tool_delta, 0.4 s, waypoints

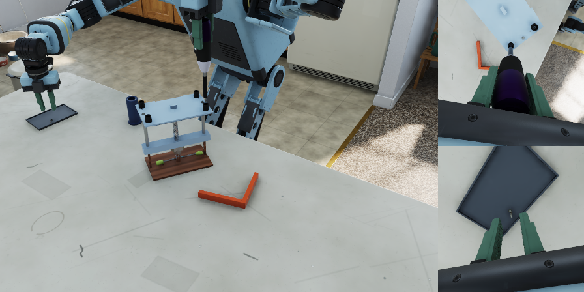R -590 703 1217, 0 100 0, 99 0 14, 26. L -43 378 969, -1 100 1, 50 0 87, 37. Base. Camera 762, -1 58 81, 100 1 0

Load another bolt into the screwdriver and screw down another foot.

R500500500 L500501504500500500464 B500500500
